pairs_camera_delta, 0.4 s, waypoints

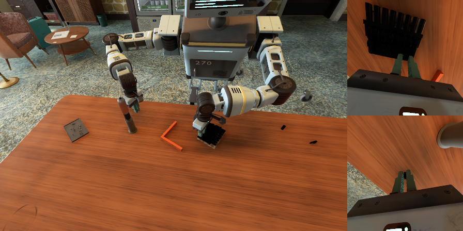R -219 -34 966, 6 67 74, -54 65 -54, 8. L 143 88 829, 5 66 75, -61 61 -50, 16. Base. Camera 717, -5 -67 -74

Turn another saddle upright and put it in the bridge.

R: position x=+67 y=-23 z=-48 rotation rx=+0.4 ry=+13.7 rz=+3.2 grip=-2 | L: position x=+0 y=-3 z=-4 | base forward=+0 left=+0 turn_left=+0.0
